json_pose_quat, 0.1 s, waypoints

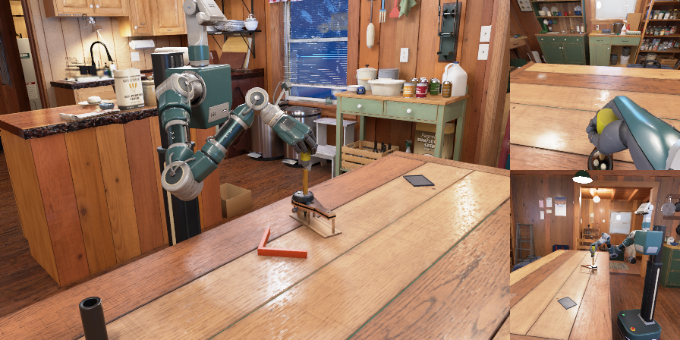R 528 -121 227, 26 52 -81, 88 -47 -2, 0, tips 13 40 123, 22 46 123, 7 48 122, -10 44 55, -22 42 50. Base. Camera 966 -1267 558, -46 83 -30, 88 47 -4
{"arm": {"position": [0.528, -0.121, 0.227], "rotation": [0.165, -0.817, -0.488, -0.259], "gripper": 0.000, "thumb": [0.013, 0.040, 0.123], "index": [0.022, 0.046, 0.123], "middle": [0.007, 0.048, 0.122], "ring": [-0.010, 0.044, 0.055], "little": [-0.022, 0.042, 0.050]}, "base": [0.000, 0.000, 0.000]}

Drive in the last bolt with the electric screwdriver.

{"arm": {"position": [0.528, -0.120, 0.222], "rotation": [0.167, -0.815, -0.487, -0.267], "thumb": [0.013, 0.065, 0.112], "index": [0.019, 0.035, 0.118], "middle": [0.005, 0.039, 0.117], "ring": [-0.010, 0.044, 0.057], "little": [-0.021, 0.042, 0.051]}, "base": [0.000, -0.001, -0.001]}
